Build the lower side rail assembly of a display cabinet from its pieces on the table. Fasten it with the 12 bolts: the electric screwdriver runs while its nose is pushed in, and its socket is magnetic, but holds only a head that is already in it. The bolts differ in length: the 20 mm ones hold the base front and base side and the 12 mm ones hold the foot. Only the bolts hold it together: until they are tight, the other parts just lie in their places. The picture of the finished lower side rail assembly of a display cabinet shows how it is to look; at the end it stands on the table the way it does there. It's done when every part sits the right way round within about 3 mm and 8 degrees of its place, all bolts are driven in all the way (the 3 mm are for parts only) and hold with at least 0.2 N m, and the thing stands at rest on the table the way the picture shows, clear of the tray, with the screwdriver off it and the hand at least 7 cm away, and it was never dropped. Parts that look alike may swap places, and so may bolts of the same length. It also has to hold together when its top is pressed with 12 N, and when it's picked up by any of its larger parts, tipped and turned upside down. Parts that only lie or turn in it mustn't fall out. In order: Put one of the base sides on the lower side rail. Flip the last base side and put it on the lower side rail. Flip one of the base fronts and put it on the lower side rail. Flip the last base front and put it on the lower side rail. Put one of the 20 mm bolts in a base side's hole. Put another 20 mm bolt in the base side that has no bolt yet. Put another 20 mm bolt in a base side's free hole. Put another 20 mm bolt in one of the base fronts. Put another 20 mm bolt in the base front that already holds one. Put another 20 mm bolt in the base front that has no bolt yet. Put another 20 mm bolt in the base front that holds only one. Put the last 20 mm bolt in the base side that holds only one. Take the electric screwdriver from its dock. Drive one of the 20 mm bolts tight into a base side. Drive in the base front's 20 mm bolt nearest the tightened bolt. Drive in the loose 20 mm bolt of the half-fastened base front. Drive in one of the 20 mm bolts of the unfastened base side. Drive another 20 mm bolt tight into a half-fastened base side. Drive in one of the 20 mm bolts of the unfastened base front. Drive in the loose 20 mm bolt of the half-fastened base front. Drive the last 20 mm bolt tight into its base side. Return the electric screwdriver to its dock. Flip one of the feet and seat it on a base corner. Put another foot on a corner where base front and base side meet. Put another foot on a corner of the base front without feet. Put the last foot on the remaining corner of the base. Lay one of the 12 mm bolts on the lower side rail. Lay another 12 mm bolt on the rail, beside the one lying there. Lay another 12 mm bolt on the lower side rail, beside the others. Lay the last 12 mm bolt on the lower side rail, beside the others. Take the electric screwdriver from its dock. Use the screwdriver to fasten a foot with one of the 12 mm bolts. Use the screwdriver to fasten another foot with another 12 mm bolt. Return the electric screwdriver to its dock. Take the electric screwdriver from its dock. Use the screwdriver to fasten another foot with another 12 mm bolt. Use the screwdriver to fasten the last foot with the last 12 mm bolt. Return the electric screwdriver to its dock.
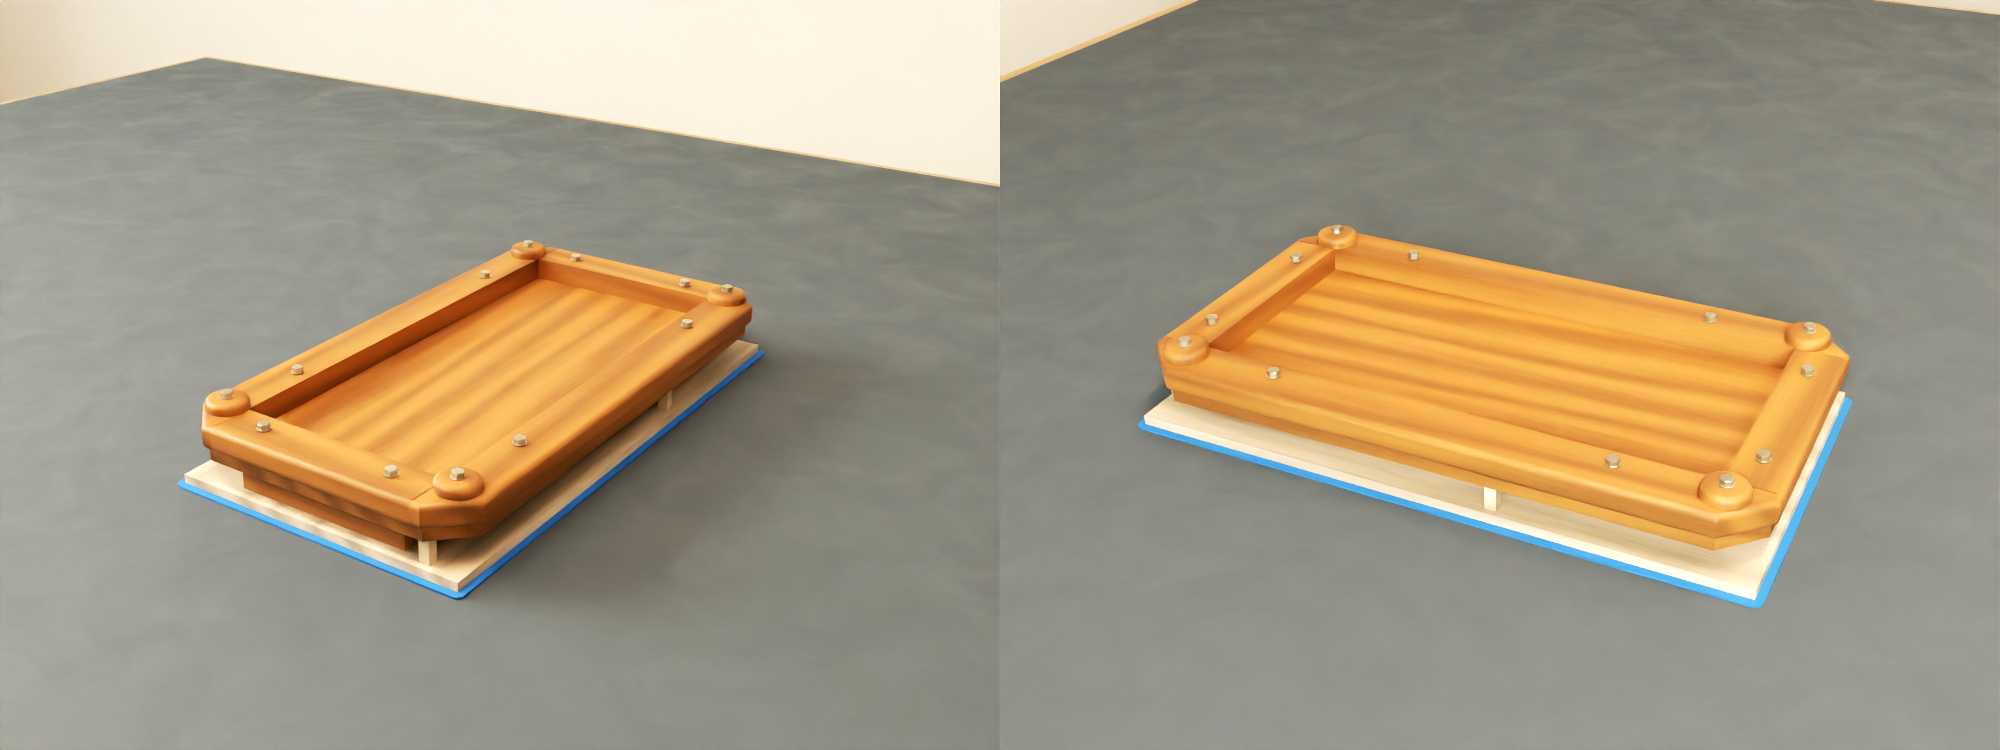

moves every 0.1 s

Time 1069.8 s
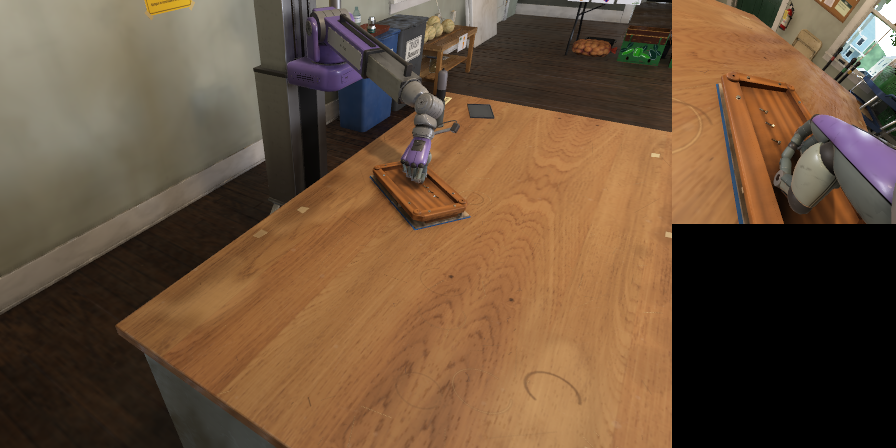C535 R563664543508600495451500413000t518543603i520554603m507533570r492529564l483531556e558610594

Rt500498500r499500500
Rt500497501i499504501m500500503r500500503l500500502
Rt500497501m500501510r500501507l500499506
Rt500497501m500501507r500501505l500499508
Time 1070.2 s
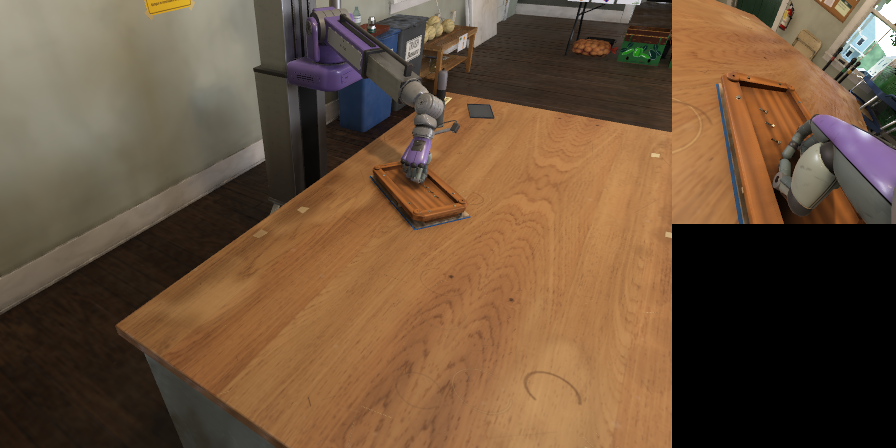C535 R563664543508600495451500413000t518540603i519558603m507533574r492529567l482531559e558610594

Rt500497501m499503510l500500506
Rt500496501i500502500m499502507r500502505l500501504
Rm500502507
Rm500501503r500501503l500501502
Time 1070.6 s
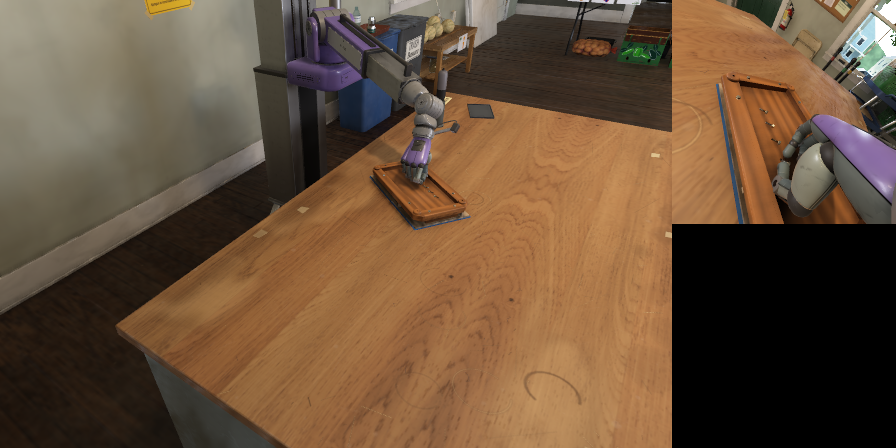C535 R563664543508600495451500413000t518536604i519560604m506535584r492531574l482531565e558610593

Rt500498500m500501503r500501504l500501505
Ri500501501r500500503l500501505
R500497500t500498500
R500494500
